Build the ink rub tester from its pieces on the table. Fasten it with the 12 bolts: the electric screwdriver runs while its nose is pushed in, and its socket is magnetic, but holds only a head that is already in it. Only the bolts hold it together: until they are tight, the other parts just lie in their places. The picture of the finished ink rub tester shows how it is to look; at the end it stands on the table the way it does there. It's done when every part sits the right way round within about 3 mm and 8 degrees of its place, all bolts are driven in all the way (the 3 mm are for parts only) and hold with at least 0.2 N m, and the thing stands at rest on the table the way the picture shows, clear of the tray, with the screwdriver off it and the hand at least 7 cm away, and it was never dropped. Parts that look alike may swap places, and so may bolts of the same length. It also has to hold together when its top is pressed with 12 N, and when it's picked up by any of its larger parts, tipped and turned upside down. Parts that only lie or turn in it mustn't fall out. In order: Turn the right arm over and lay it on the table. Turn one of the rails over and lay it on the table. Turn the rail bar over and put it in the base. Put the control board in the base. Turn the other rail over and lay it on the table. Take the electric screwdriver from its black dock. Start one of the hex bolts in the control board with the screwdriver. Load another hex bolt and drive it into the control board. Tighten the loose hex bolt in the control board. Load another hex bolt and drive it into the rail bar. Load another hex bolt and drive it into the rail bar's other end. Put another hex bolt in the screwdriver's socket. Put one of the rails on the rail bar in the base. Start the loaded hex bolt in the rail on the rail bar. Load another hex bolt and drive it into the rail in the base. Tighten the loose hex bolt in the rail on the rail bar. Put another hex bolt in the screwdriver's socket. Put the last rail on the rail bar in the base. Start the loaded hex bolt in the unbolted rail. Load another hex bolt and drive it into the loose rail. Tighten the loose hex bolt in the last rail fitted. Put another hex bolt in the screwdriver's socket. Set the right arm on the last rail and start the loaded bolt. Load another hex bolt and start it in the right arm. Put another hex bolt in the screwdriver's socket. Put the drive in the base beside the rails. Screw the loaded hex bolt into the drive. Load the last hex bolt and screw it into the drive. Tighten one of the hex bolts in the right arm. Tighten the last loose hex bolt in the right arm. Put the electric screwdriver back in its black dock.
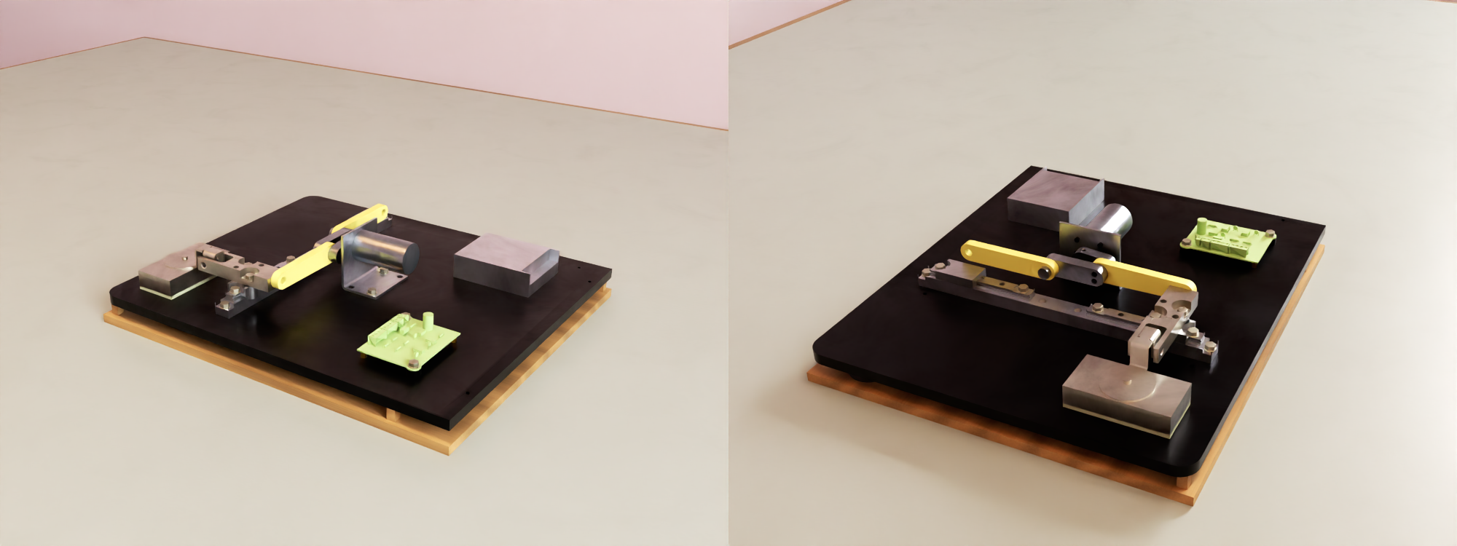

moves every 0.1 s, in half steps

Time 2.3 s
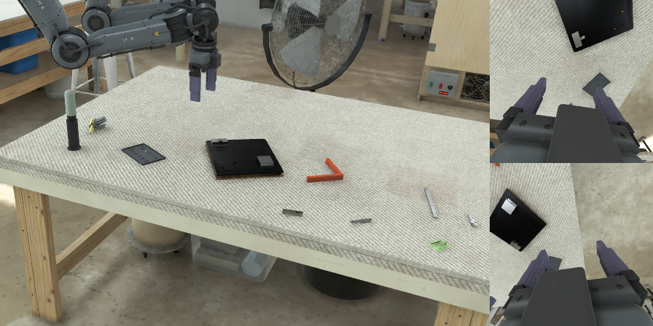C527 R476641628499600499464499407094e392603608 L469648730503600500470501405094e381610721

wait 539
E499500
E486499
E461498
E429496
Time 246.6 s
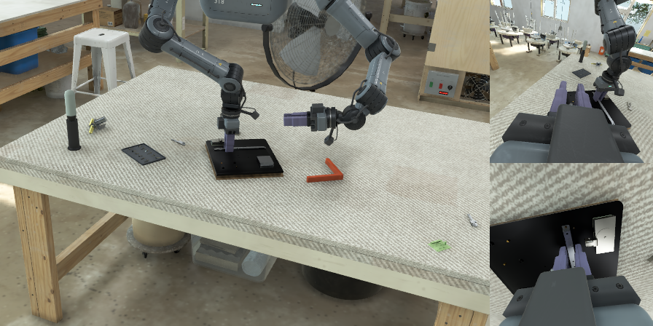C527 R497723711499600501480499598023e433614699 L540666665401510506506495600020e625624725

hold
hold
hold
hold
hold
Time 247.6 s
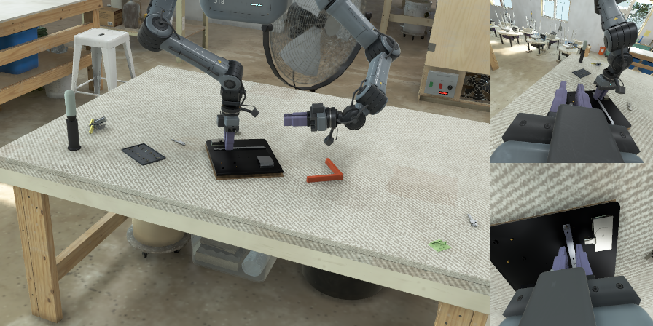C527 R497719711499600501480499598022e432612698 L540666665401510506506495600020e625624725

R502460500
R500470500
R500484500
R502494500
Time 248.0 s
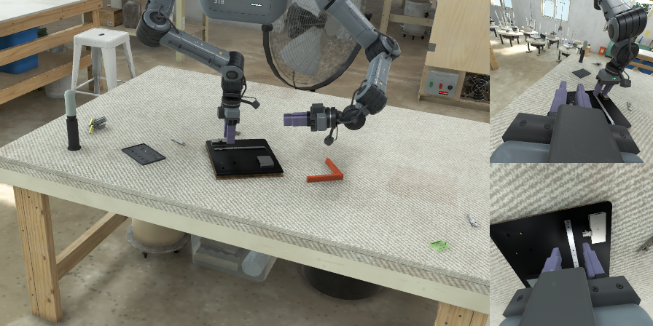C527 R497713711499600501480499598044e431609697 L540666665401510506506495600020e625624725

hold
R500500500
hold
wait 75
R500496500
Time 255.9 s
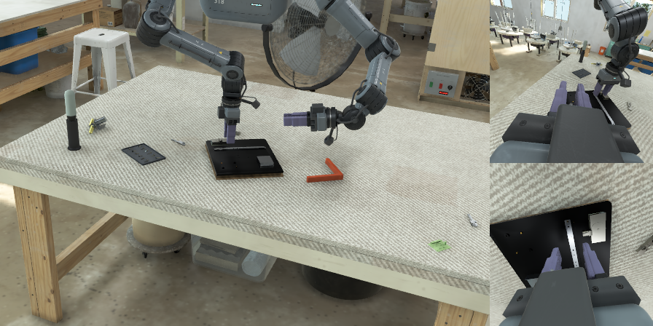C527 R497712711499600501480499598044e432608696 L540666665401510506506495600020e625624725

R500490502
R500478502
R500468500
R500472500
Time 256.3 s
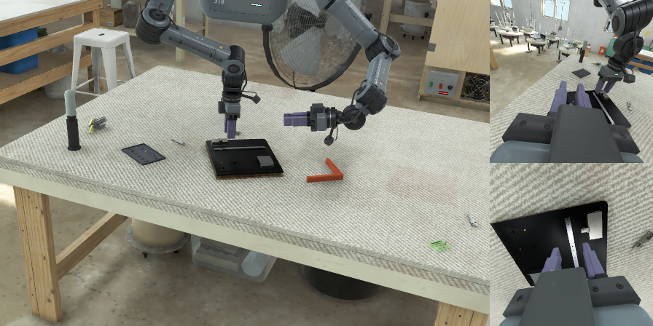C527 R497707711499600501480499598044e431606695 L540666665401510506506495600020e625624725

R498482500
R500490500
R500496500
hold
hold
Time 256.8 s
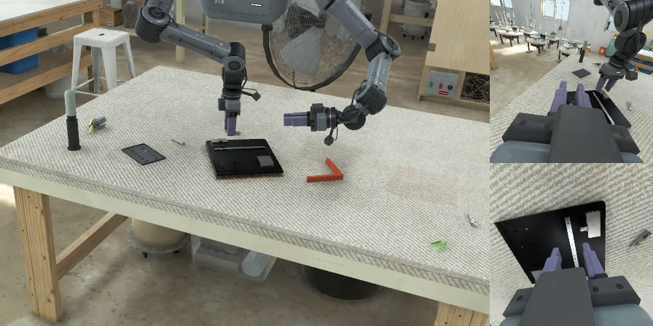C527 R497705711499600501480499598044e431605695 L540666665401510506506495600020e625624725

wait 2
B501500500
B507499499
B517498498
B527497496
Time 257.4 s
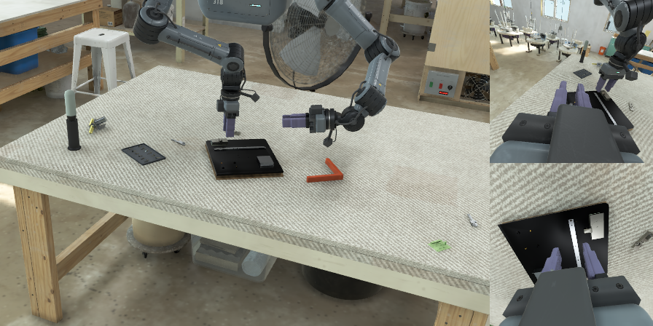C527 R496705707499600501481499598044e430605692 L539667661401510506506495600020e624624722

B535496495
B543494494
B550493493
B556493492
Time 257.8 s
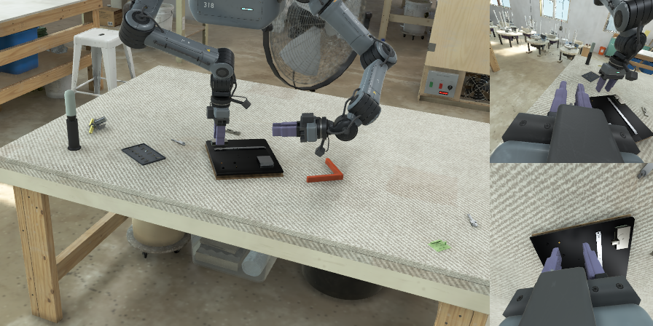C527 R487705688499600501483499598044e422605676 L529666641401510508508495600020e617624702

B561493491
B565493491
B566493491
B567493490
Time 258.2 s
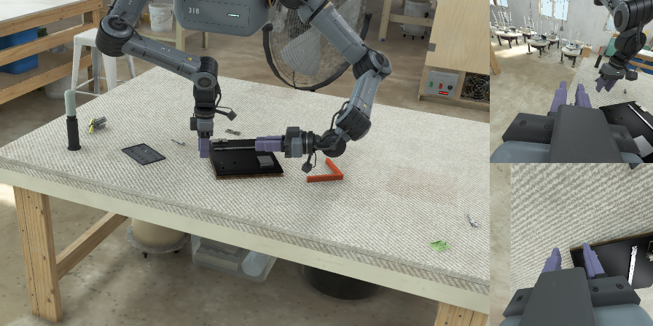C527 R476705661499600501485499599044e410605651 L516666613401510511511495599020e606624672

B566494490
B564494491
B560494492
B554495492
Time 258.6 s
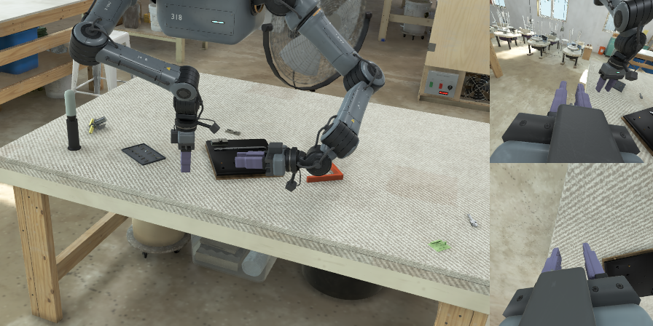C527 R464705635499600501488499599044e398605627 L503666585401510514514495599020e594624642

B548496493
B541496494
B533497496
B523498497
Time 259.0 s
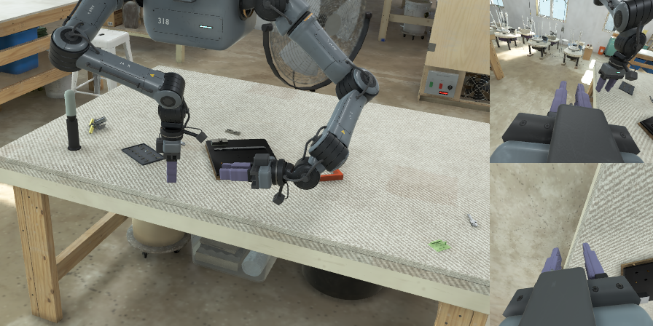C527 R457705619499600501490499599044e390605611 L495666569402510516515495599020e586624623

B514499498
hold
hold
hold
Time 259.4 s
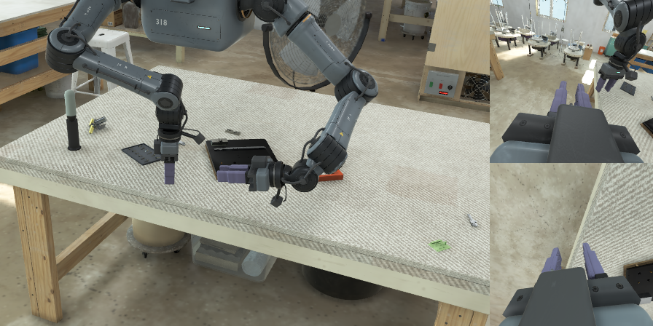C527 R456705618499600501490499599044e388605608 L494666568402510516516495599020e585624619

hold
hold
hold
hold
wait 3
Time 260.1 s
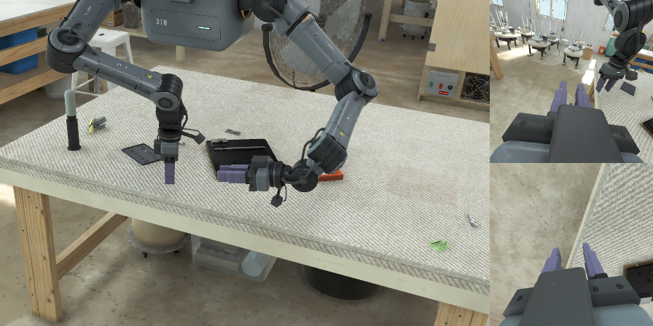C527 R456705618499600501490499599044e388605608 L494666567402510516515495599020e585624619

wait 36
R498500501 L502500499
R489498497500502500500 L512502498500498500500
R475496495500504500500 L526502496500496500500
R453492492500510500500 L549504495497490499500
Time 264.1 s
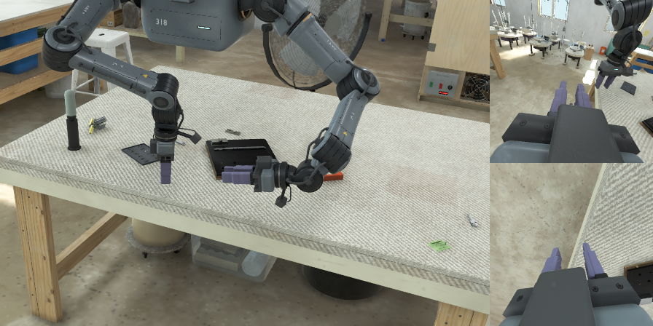C527 R452705617499600501492499600044e386604608 L499667567401510513513496599020e586623620

R433490488500514500500 L569506493497486499500
R415488485500516500500 L584512494497484499500
R404486482500518500500 L592514493497484497500
R396486485500520500500 L599514495494486496500
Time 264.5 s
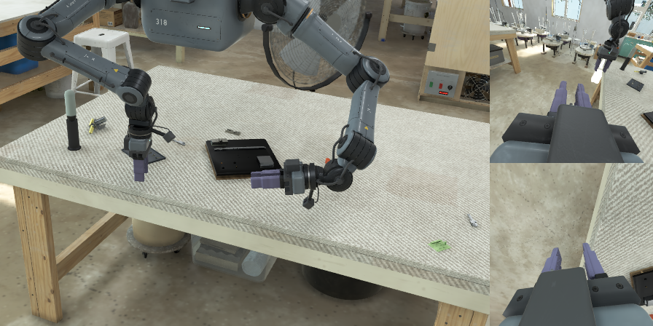C527 R433702613499600501506499600044e368599613 L518669566401513501501498600020e593617627

R395486486500520500500 L602514497494488494500
R400486488500518500500 L599514500493492490500
R401484486500518500500 L598516504492496488505
R405484484502520499500 L599520508491500486500
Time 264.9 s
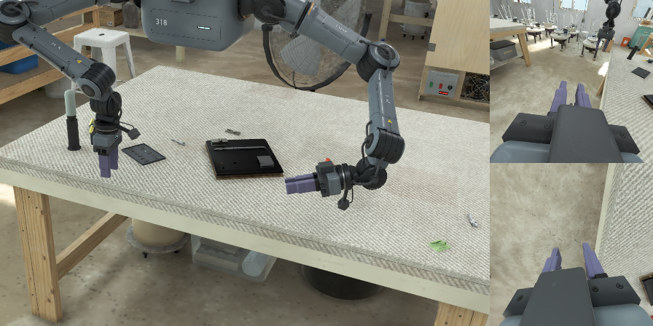C527 R410698610500600501520499598044e348592625 L540673566402520495496504600020e599607628

R405484480500520500500 L598526511490504482509
R404486482500518500500 L596530511487506479500
R405486486500518500500 L593532514486510477508
R417488491501516502500 L585532517488512476500
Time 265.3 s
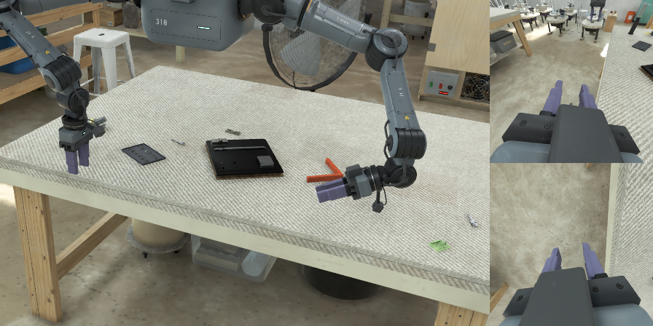C527 R389695607500600501534499594044e336586639 L561680569407536498503514599035e601596622

R434488492501512502500 L578528515489512478500
R449492493500510500500 L572528515489514478507
R465496496500506500500e488486516 L566528517490514476500
R480498496500504500500 L563528520490514476500
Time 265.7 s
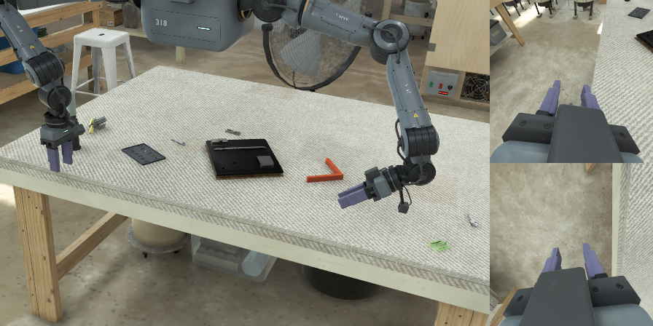C527 R380693605500600501540499592044e331583646 L576686573414551504516521597042e601589616

R489498497500504500500 L568530522490518476506
R493498498 L580534520487522473500
L591542521485526467507
L598542523486526463500
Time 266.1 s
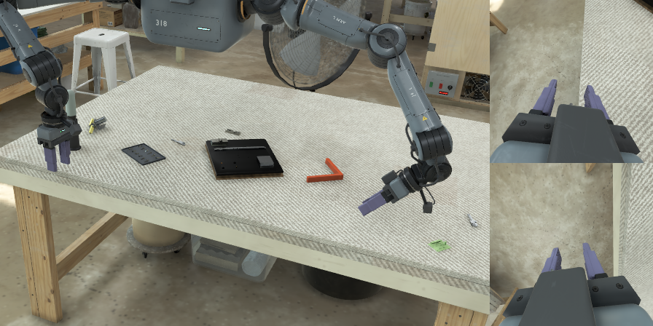C527 R378693605500600501541499591044e331583646 L595694577429569510537525590055e598590610

L602542524485526461506
L604540523483528461500
L602540524483528461507
L602540524483528461500
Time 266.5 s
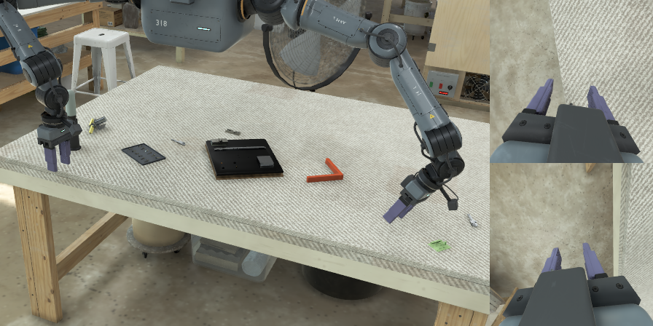C527 R378693605500600501541499591044e331583646 L618702582454588513561521576068e599590611

L602538524483528461506
L606536523483526461500
L603534521482526464505
L595530520483524466500
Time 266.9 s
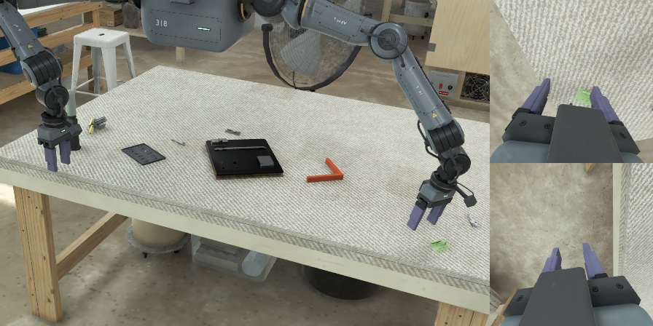C527 R379693605500600501541499591044e331583646 L641709586482598507580510560079e600589614

L581524518486522469500
L556516511491514478500
L532512507493508485500
L514508504496504493500
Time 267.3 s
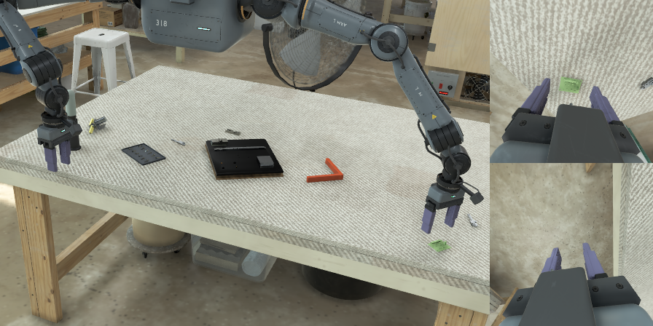C527 R378693605500600501541499591044e331583646 L652713588497600502586502551079e601589616

L503504503499502498505
L500500500500500500500
hold
hold
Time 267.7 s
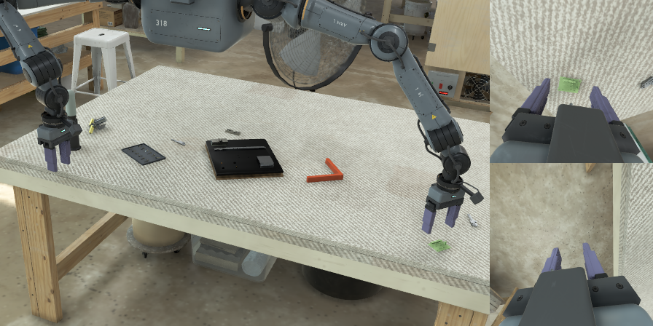C527 R378693605500600501541499591044e331583646 L652713588497600502586502551080e601590617

L500500500500500500505
L500500500500500500497
hold
hold
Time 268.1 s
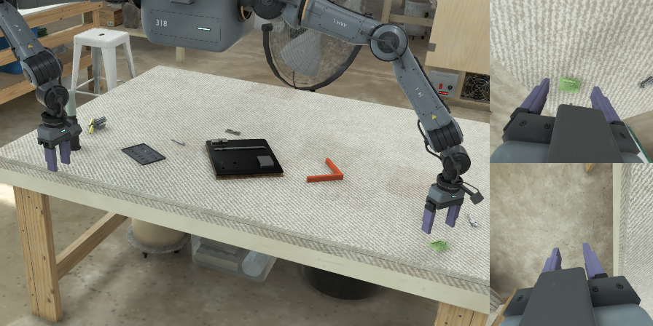C527 R378693605500600501541499591044e331583646 L652713588497600502586502551081e601590617

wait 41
L500500500500500500490
L500506500
L501514502500500500469
L497526503
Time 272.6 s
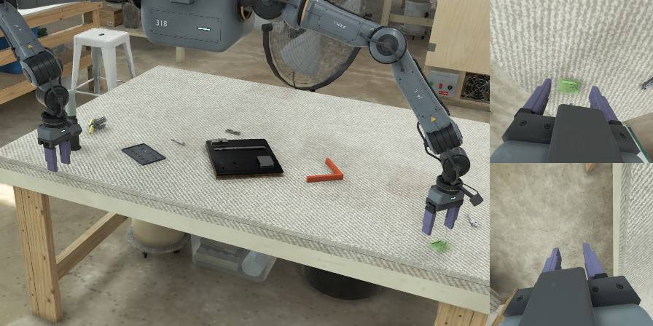C527 R379693605500600501541499591044e331583646 L652715589497600502586502551068e601591616

L496536501500500500470
L496536499
L497528499
L500518500
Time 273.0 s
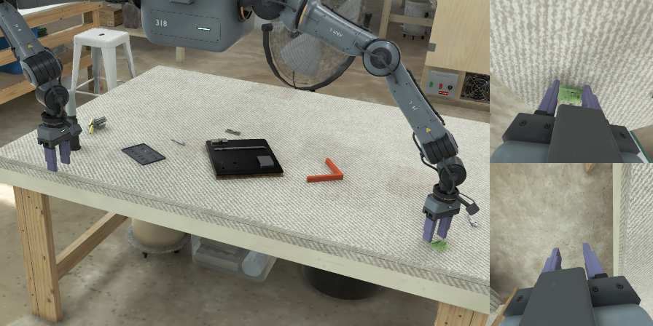C527 R378693605500600501541499591044e331583646 L652722589497600502586502551045e598599615

L502514499
L502512499
L500508500
hold
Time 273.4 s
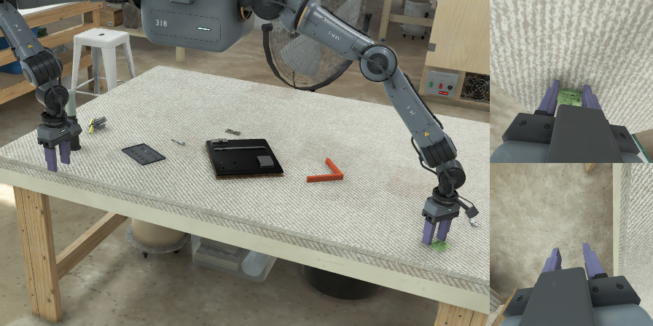C527 R378693605500600501541499591044e331583646 L652724589497600502586502551045e596603615

hold
L500500500500500500460
L500500500500500500460
L500500500500500500460
hold
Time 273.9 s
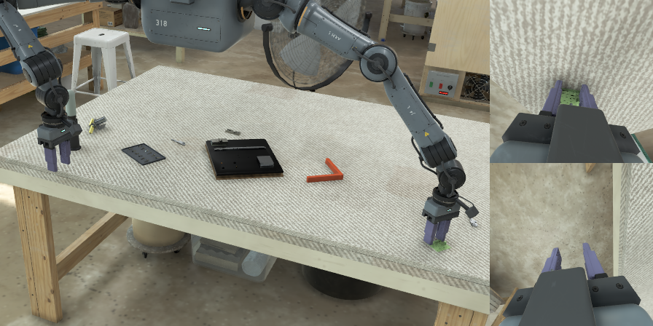C527 R378693605500600501541499591044e331583646 L652724589497600502586502551035e596603615

L500500500500500500464
hold
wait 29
L500494500
L500484500
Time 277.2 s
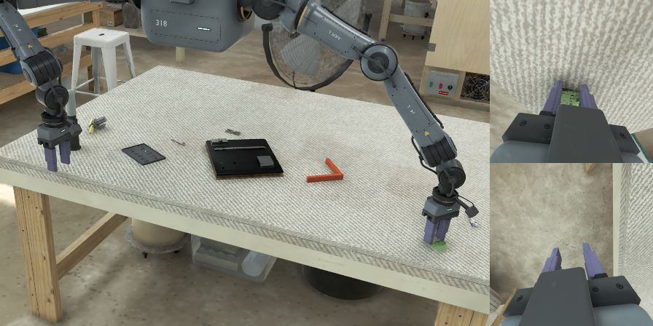C527 R378693605500600501541499591044e331583646 L652723589497600502586502551035e597602615

L500472500
L499464503
L499466503
L500476500
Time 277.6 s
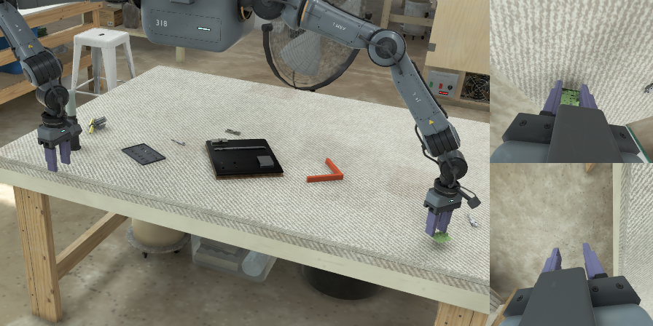C527 R379693605500600501541499591044e331583646 L652716589497600502586502551035e600593616

L499488498
hold
L500500500
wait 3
B499499501
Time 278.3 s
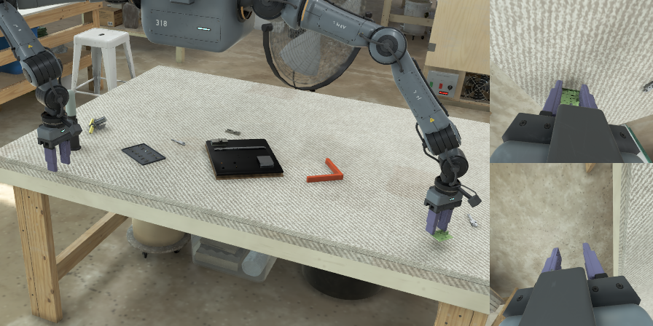C527 R378693605500600501541499591044e331583646 L652715589497600502586502551035e601592616

B495496503
B489490508
B482483514
B476476519
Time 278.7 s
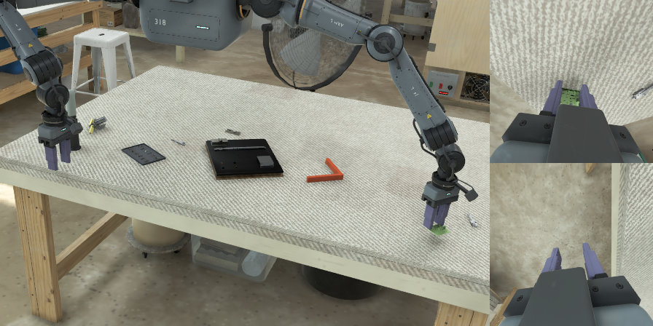C527 R378693608500600501539499592044e329583649 L651715598497600502585502553035e599592625

B470471523
B465466527
B460461530
B457458533
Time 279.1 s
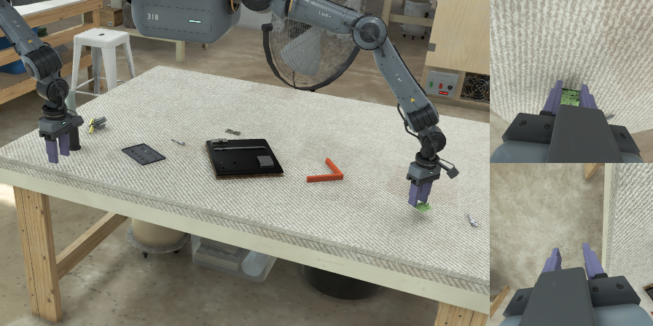C527 R374693620500600501531499595044e322583656 L647715632497600501580502559035e593592655

B454455535
B453453537
B452452537
B452453537
